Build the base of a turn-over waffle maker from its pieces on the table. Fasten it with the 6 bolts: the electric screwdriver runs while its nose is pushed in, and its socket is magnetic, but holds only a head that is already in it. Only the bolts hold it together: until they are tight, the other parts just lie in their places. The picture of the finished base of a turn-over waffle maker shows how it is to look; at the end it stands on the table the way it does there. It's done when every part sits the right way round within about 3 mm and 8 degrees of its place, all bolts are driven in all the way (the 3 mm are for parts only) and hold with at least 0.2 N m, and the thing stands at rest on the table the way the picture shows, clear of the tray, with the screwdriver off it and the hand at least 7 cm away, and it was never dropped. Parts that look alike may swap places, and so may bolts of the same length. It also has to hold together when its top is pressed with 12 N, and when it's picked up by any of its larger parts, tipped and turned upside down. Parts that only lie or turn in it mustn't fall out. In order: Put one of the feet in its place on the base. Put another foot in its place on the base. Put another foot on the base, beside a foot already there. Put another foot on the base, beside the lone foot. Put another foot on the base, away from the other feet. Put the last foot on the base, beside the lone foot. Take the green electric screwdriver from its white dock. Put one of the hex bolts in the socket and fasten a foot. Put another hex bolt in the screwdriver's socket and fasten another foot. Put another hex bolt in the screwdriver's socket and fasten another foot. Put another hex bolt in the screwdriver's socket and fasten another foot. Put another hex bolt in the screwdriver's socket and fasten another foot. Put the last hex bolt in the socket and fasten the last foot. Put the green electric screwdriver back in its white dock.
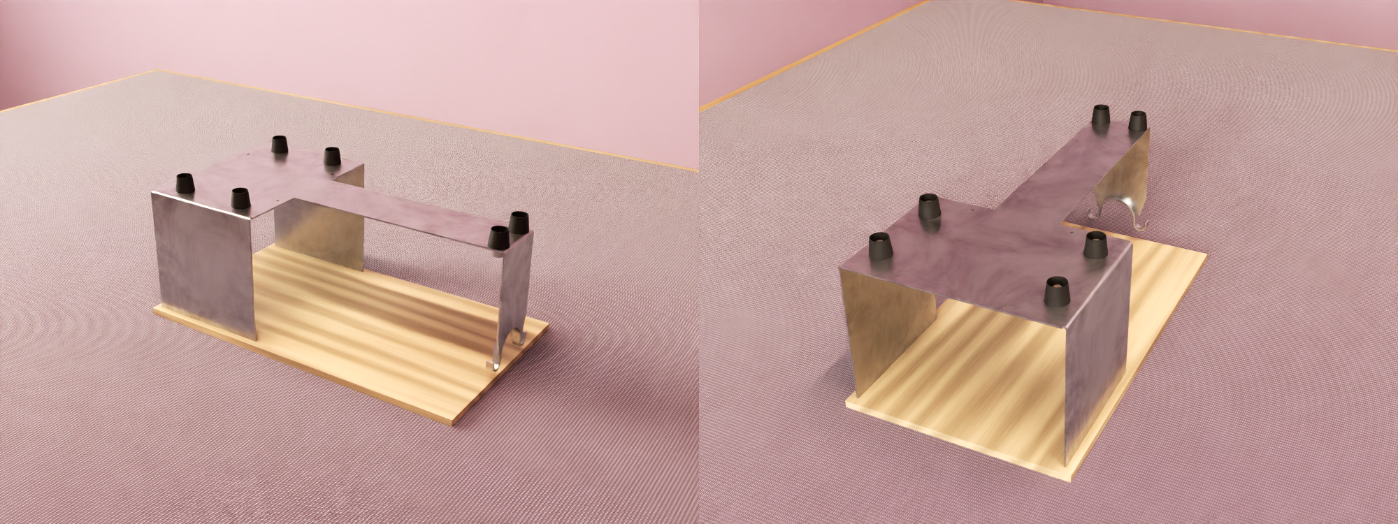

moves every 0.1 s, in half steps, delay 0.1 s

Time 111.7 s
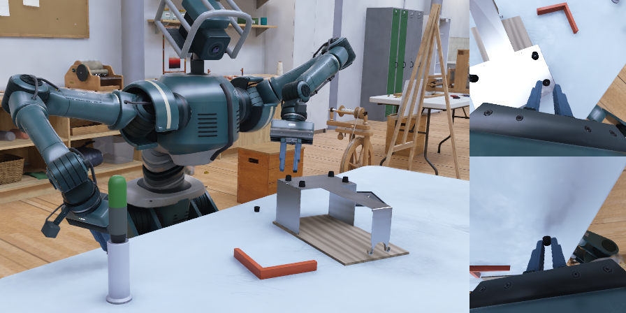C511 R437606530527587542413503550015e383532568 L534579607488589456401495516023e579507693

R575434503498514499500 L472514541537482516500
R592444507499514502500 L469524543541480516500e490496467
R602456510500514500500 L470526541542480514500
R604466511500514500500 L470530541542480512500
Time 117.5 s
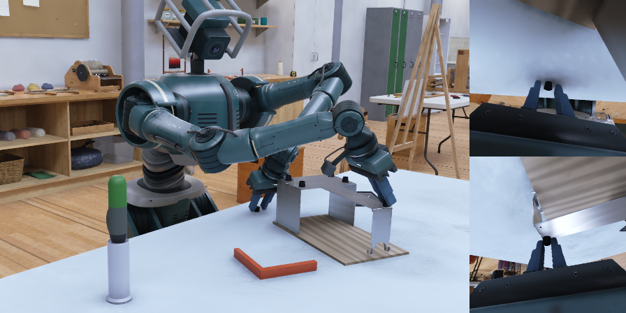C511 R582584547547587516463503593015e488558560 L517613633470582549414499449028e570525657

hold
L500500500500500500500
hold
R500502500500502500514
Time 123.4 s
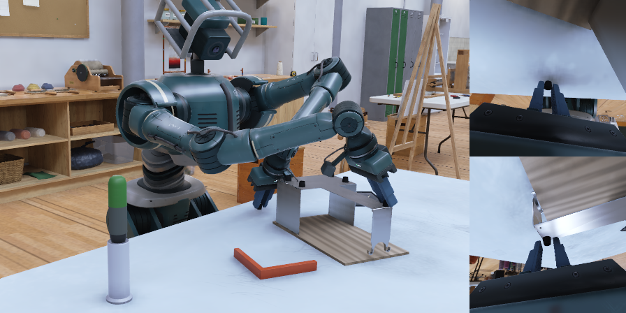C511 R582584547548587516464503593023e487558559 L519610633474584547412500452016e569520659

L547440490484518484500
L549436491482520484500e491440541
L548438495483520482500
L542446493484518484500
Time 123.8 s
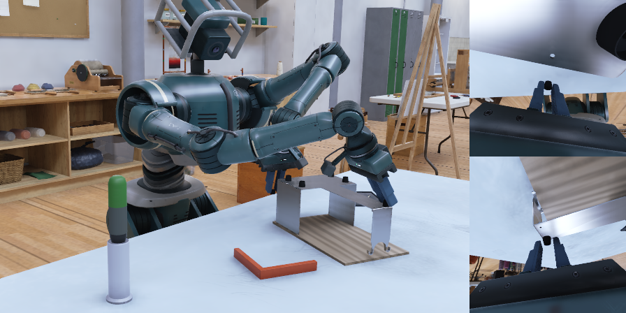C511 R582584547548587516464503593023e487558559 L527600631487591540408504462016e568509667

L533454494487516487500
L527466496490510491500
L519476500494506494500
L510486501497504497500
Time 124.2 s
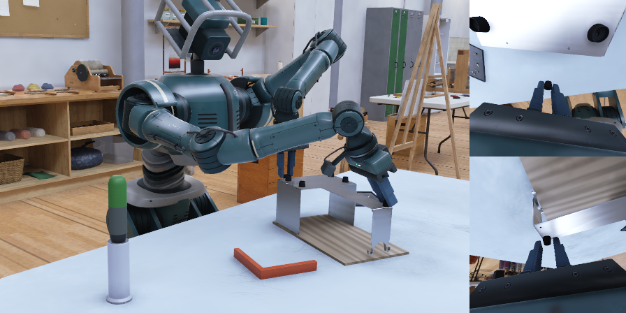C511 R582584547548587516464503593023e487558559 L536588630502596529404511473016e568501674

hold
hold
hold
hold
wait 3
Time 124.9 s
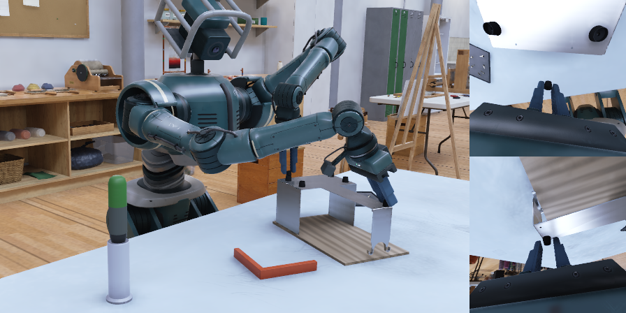C511 R582584547548587516464503593023e487558559 L537586630504596528404512475016e568501676

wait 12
L506496500498498499500
L520488498497496501500
L536474499496492501500
L552462500494486500500
L570452506491482501500e532506563
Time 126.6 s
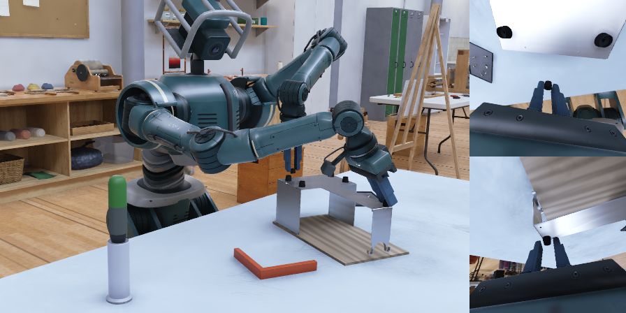C511 R582584547548587516464503593023e487558559 L540584630503596527404511472016e570500680

L586444513491478501500
L598440523489472501500e534518589
L601438537489470501500
L603440552487470500500
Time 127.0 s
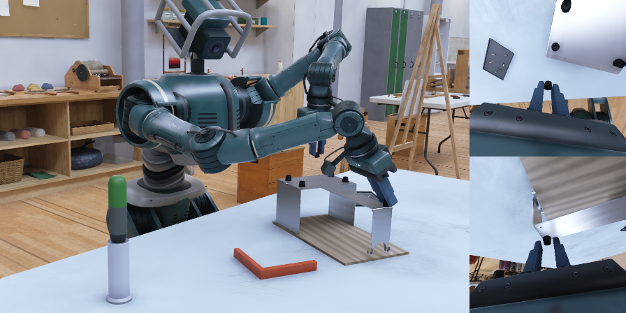C511 R582584547548586516464503593023e487558559 L559572633498598519411507455016e576502696

L600446562488470498500e518528600
L592456568490470499500
L579464568490472497500
L563474565492476498500
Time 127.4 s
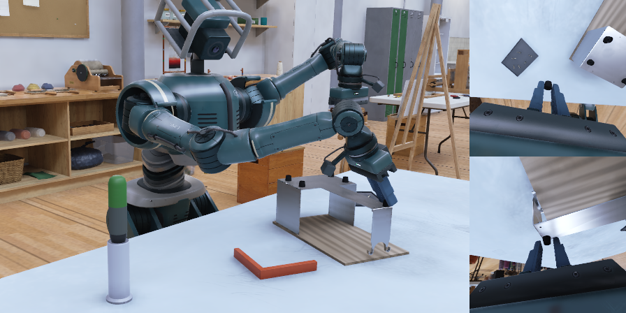C511 R582584547548587516464503593023e487558559 L580560645494599509423501436016e580508717

L549482556494480498500
L535490541496486499500
L521494526497492497500
hold
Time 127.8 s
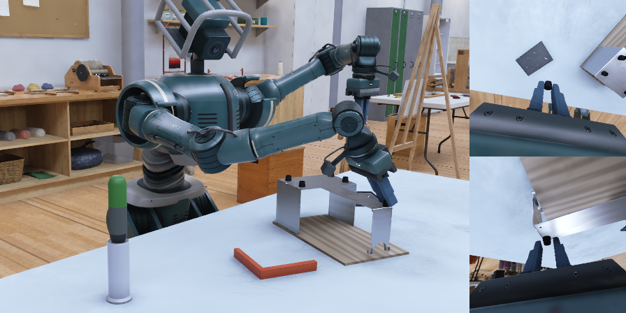C511 R582584547548587516464503593023e487558559 L591556657494600503434498425016e580514730

hold
L500500500
L500500500
R500500500
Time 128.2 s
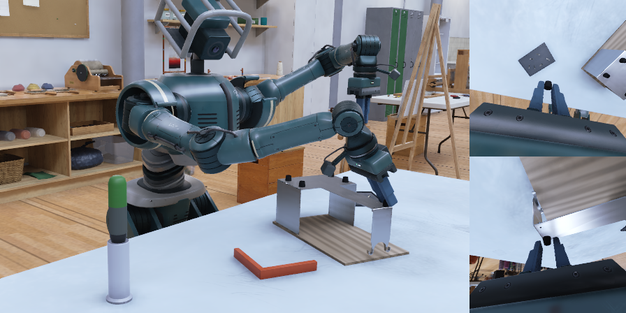C511 R582584547548587516464503593023e487558559 L592555659496600502435499424016e579514732

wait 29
R498498499 L497500497499498502500
R496492499 L490500491498496506500
R490482499501498498500 L482498479494494511500
R480468502500496494500 L472500470490490518500
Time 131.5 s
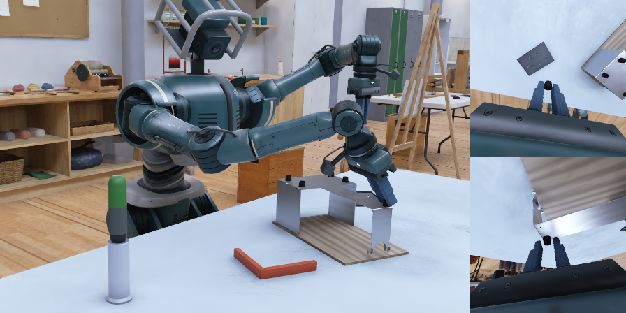C511 R581583547548587516464503593023e487558559 L591555658494600501436497423016e580514731

R468456507502494486500 L461500460488488525500
R453450514505488478500 L450502448486484531500
R438452522505484472504e425544465 L443504442485482533500
R424454532505482466500 L442504439486482536500
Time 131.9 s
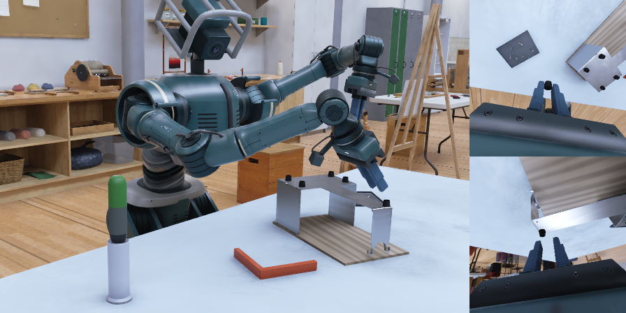C511 R575575549555581520459505591023e478560554 L583556649477597492445480419016e581515728

R416460540507482460500 L442504439488482538500
R412468543507480460500 L442502439488482538500e511510478
R411474547505480458500 L442502439487482540500
R411478547503484457500 L441500441489484541500
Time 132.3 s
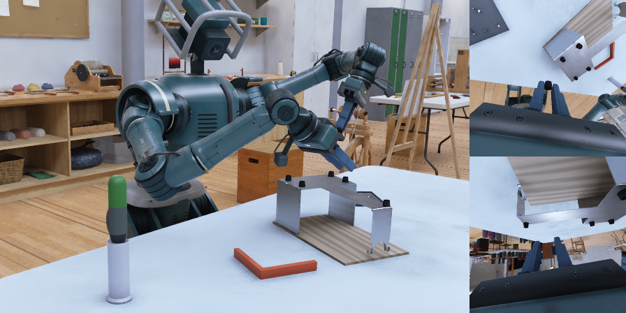C511 R558567556572563530451515586027e457573548 L571556636454586479465460415016e584517723

R409480546503486457500 L443502442491486539500e512518475
R409480546503486457500 L444500440491486539500
R411482549502486454500e392552541 L444500440493486542500
R413486554502488454500 L446500440493488542500
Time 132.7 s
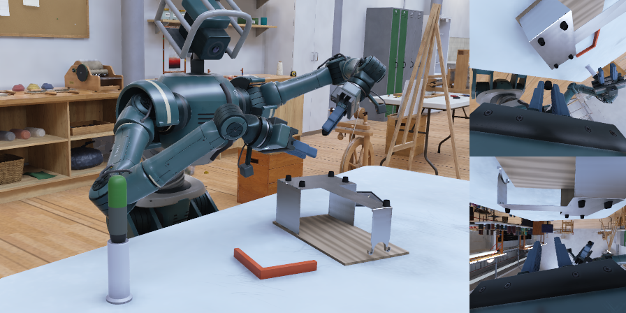C511 R542563564583540538449528581027e432583551 L560556625436570468485448416016e587521717

R423488555501490458500 L448502441493488540500e511528466
R443490551501494465500 L450500442495490541500
R469494543500496473500 L450500442497490543500
R494496532502498482500 L450498442497492543500
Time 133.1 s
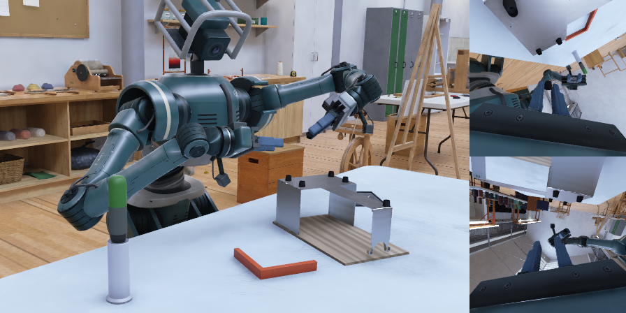C511 R524560577589511545455544578027e414594563 L547557610420544458512444418016e589528709

R507496523501498490500 L449498443495492542500e509548454
R512496514 L451502444497494543500
R510498508 L458502448497496541500
R506500502 L464500455497498535500
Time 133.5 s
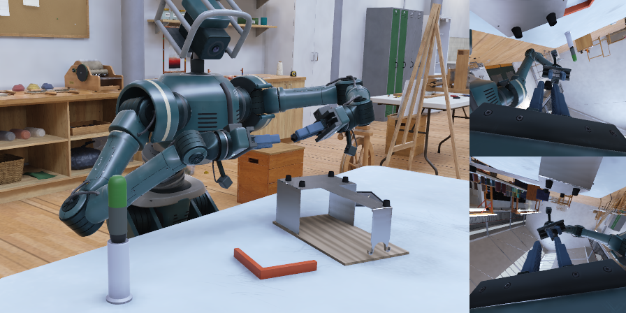C511 R524559582589502546458548577027e414598566 L536556598413516453534450420016e591539698

R502500501 L469498467498498527500
L476498477500498519500
L485498487500500513500
hold
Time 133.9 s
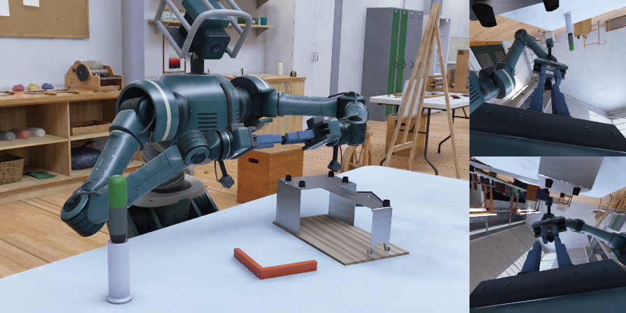C511 R525559583589503546458547578027e415598566 L530557590412496452545457421016e590549691

hold
L500500500
hold
hold
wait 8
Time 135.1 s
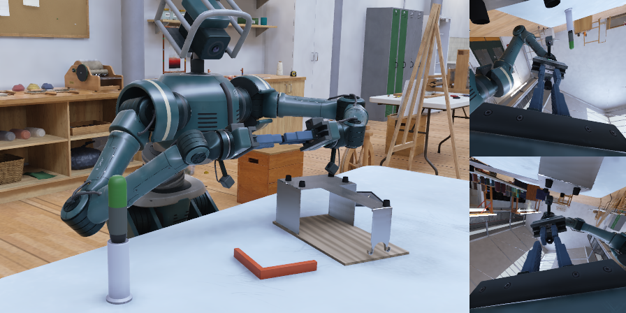C511 R525559583589503546458547578027e415598566 L529556589412494452545458421016e590550690

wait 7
R503500503
R508502509
R511502510
R512500508
R509500505
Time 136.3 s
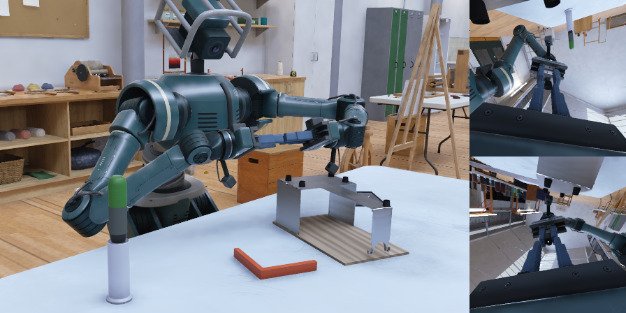C511 R527559584589503546458547578027e416598566 L529556589412494452545458421016e590550690

R507500504
R505500504
hold
hold
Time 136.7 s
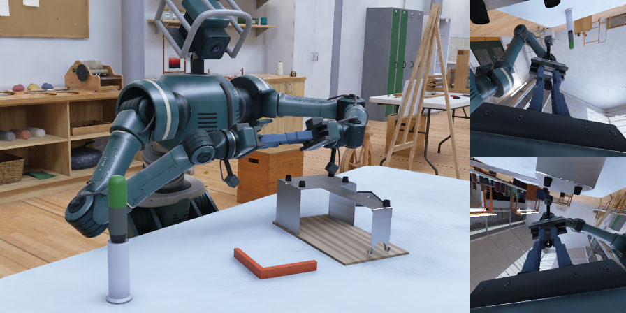C511 R528559585589503546458547578027e417598565 L529556589412494452545458421016e590550690

R500500500500500500483
hold
hold
hold
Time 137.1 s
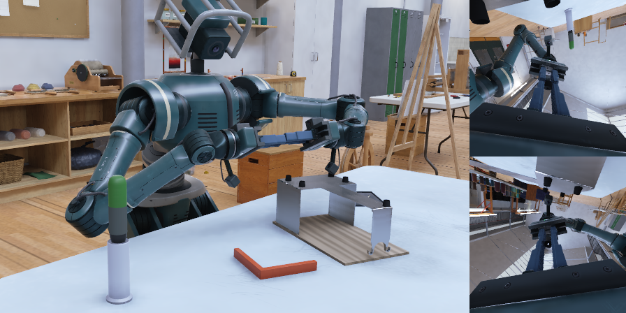C511 R528559585589503546458547578015e417598565 L529556589412494452545458421016e590550690

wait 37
L500500500500500500515
L500500500500500500511
hold
hold
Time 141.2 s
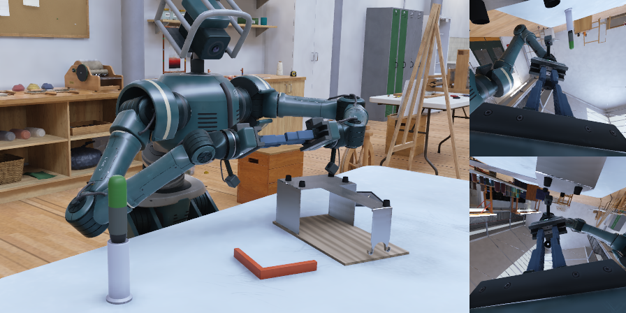C511 R528559585589503546458547578014e418598565 L529556589412494452545458421024e590550690

R496498499 L504500501500500500485
R492498498 L509500505501500498500
R492496493496502501500 L517500514502500494500
R496492486488506505500 L530498524503500490500e505472529
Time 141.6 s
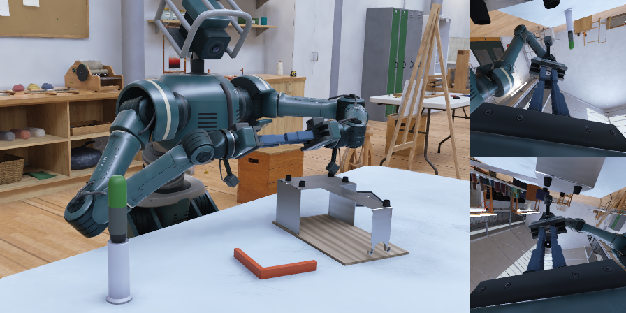C511 R528559585589503546458547578014e417598565 L530556590412495452545458421012e590550690

R505488478479508508500e505464466 L548500539506500483500
R500504506504498499500 L489502494499500502500
hold
hold
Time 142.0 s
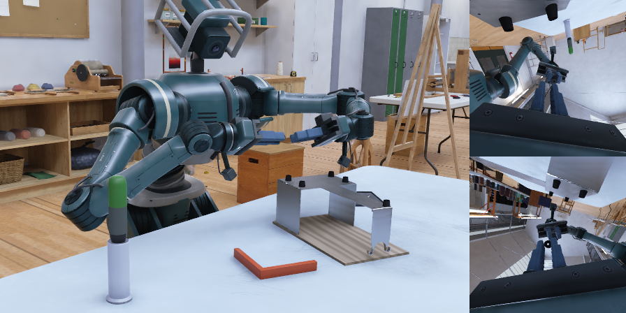C511 R527558583589507544459551576014e416595563 L534557594412500452544457421012e591548695

hold
hold
hold
hold
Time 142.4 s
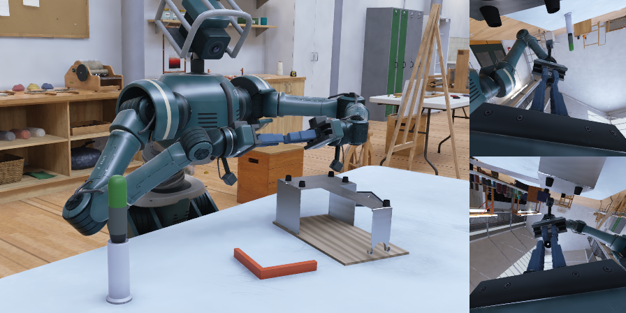C511 R527558584589504545459548577014e416597564 L532556591412497452544458421012e591549692

hold
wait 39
R499500497 L502500501
R494500494498500499500 L507500504
R492498491496502501500 L515498511501500498500
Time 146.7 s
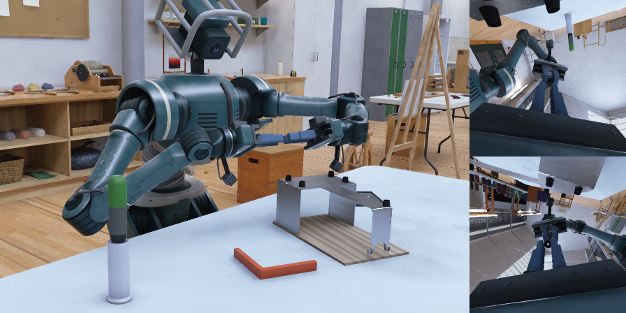C511 R527558584589504545459549577014e416597564 L532556592412497452544458421012e591549692

R496494486489504503500 L527498521502500492500e503476522
R504490480481508506500e499462472 L539500534505500485500
R518486476471512512500 L555504551508502475500
R533486471463514515500 L567510566512502468500e501450561
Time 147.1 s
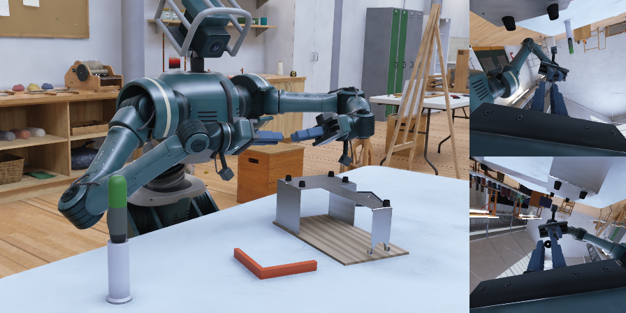C511 R527557580591512540460555573014e415592562 L538557597412506452541456420012e591545697

R543484466456514519500 L575510573514502464500
R550492462453512521500 L578518578515502461500
R553498460453512522500 L580524577516502459500e490460558
R554500463452510524500 L579524574516504459500
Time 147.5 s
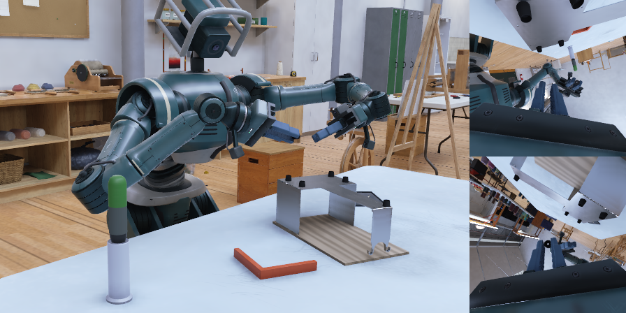C511 R536553572590536524457571556014e426580551 L555559613417534455528455415012e591536711

R555500461453508527500 L579524574516504459500
R557504460455506528500 L581526575516504459500e488476538
R557510462455504529500 L582530577517506459500
R554514463457502530500 L580534577517506461500
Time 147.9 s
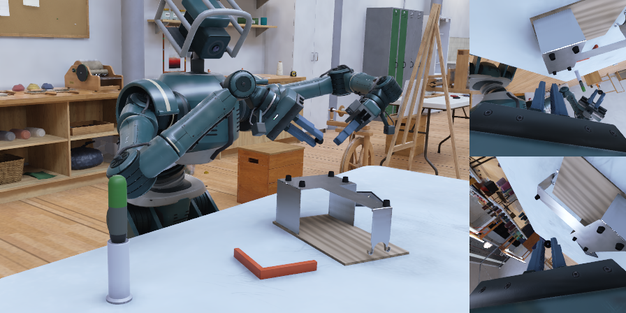C511 R548552564582558503445576533014e445569545 L572565629431561462513459410012e588530722

R550514464458500533500 L581542575517506461500e489492532
R547514465457498534500 L579548574517506459500
R547516465459496535500 L578550576519506460500
R549520466462496538500 L578552578519508460500
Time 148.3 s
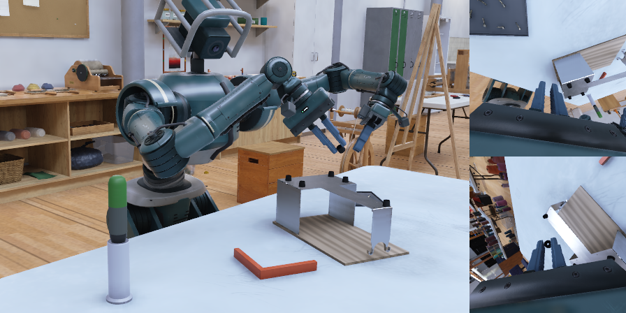C511 R559554557565574482426567509014e463558546 L589574646450583474499469405012e586528729

R547526465464496539500 L575554573519508462500e491502527
R545530464466494541500 L569560565519508462500
R538534466467494542500 L559566551519506462500
R533538471471494543500 L548572541517506466500
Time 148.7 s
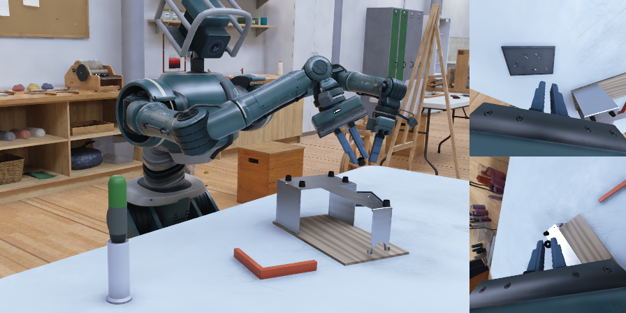C511 R569558551545582465411546493014e479548553 L602584659471595486488482402012e584529735

R527546475473492544500 L535566528516506471500
R521550480476492541500 L524556518511504478500
R514550488483494534500 L514538509506502487500
R508542494489496528500 L507522504504500495500e502514501
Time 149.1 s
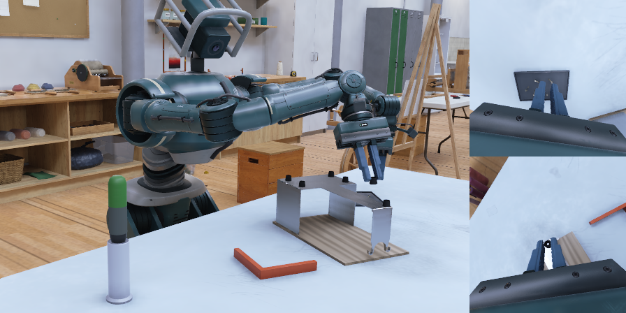C511 R577569545518584448402510482014e492542563 L611599666493600499482497402012e585532736

R503530499493498516500
R502520501496498507500
R500510500
hold
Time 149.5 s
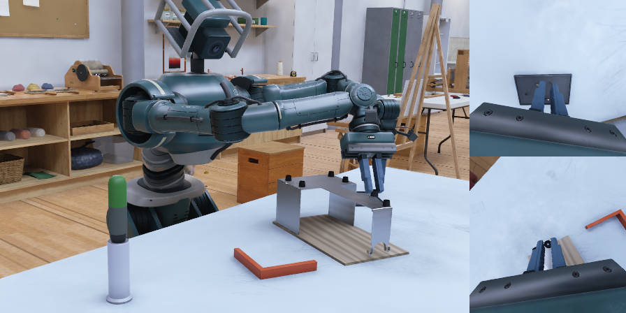C511 R578574545510582444402498480014e497543568 L611601666494600500482499402012e585534736

hold
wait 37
R501504498 L498500499500496500500
R501512498 L495498496501490498500
R499518497 L488496492501478498500
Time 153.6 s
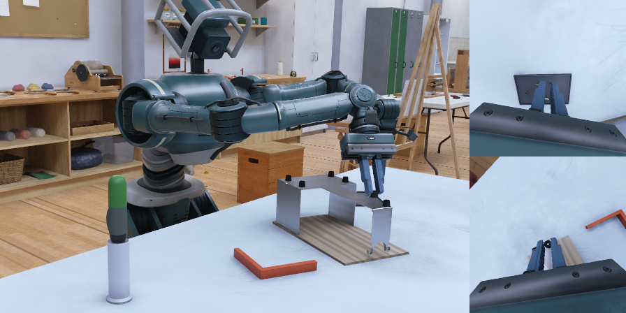C511 R578575545510583444402498480014e497544568 L611601666494600500483499401012e585534736

R499520497 L480496485500466500500
R499518497 L471500480498456499500
R500514500 L464506476498448499500
R500512500 L462512475500444500500
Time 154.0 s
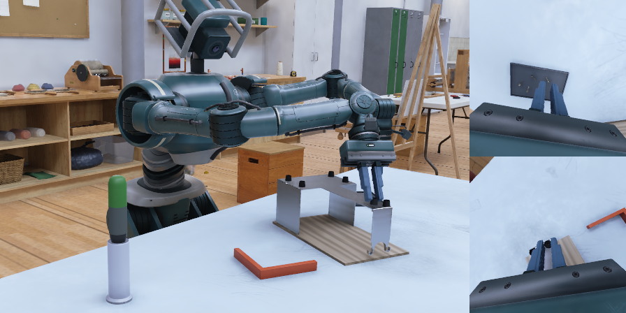C511 R577579544510582444402498480014e497546567 L607600663495600498506499400012e585533735

R500510500 L464516476500442500500e506490481
R500506500 L469520479500448500500
R500504500501500503514e503508503 L478522484499460502500
R500504500501500503509 L486520491499474502500
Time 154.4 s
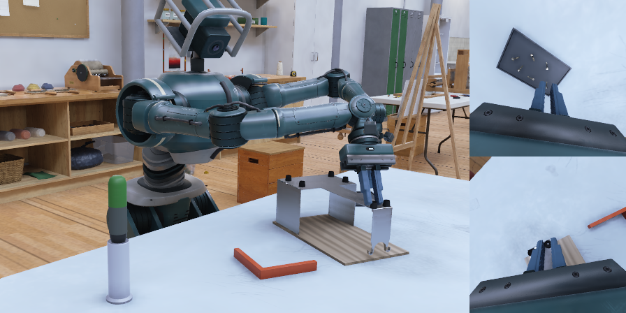C511 R577580544510582444402498480014e497546567 L600603659497600497542498409012e586532731

L493514496500484500500
R500498500 L498508499500492500500
hold
hold
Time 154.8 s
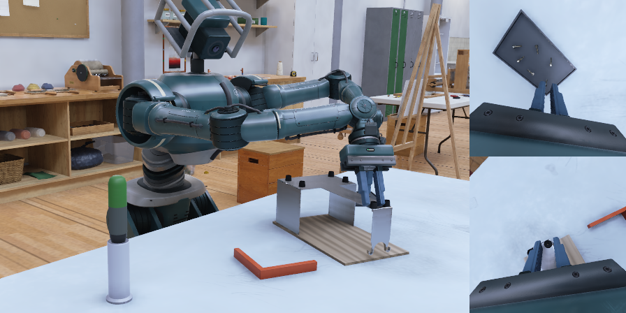C511 R577581544509583445402497480023e497548568 L598607657497600496557499418012e587533729

hold
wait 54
L500504500
L500510500
L499516502
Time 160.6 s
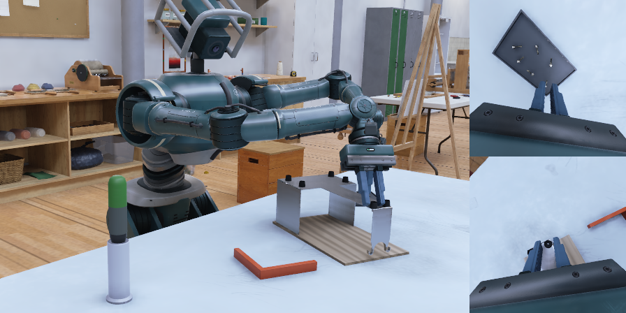C511 R577581544509583445402497480023e497547568 L598607657497600496558499418012e587533730

L499520502
L499520502
L499520502
L499516502
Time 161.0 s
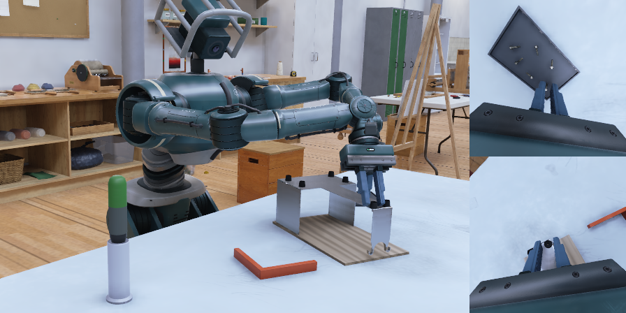C511 R577581544509583445402497480023e497547568 L598611658496600496558499418012e587535729

L499514502e501498498
L499510502
L500506500
L501504498
